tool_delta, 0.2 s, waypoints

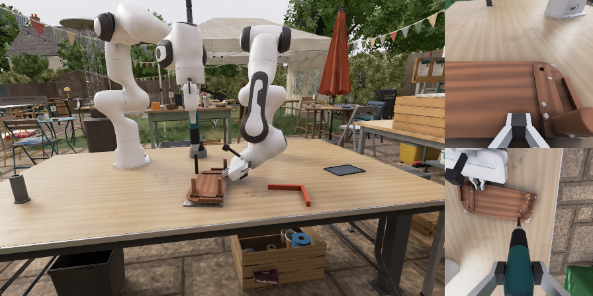R -98 93 760, 1 100 0, 8 0 -100, 31. L 0 346 916, -85 52 8, 10 1 99, 0. Camera 380, -1 25 97, 100 3 0

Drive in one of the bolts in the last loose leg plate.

R500500499500500500490 L495502503500499499501
